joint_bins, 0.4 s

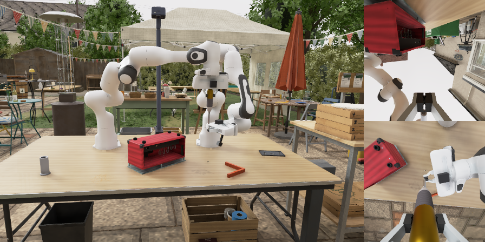R joints 29 44 56 61 -34 91 -111, 408 263 1156, -3 0 -100, -11 99 0, 34. L joints -40 4 19 163 88 86 13, 402 273 953, 34 -94 -5, 94 34 0, 2. Camera 1767 -81 1281, -97 14 -19, 13 99 2

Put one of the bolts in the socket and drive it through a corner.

124 128 128 139 128 119 130 76 128 128 128 128 128 128 128 16
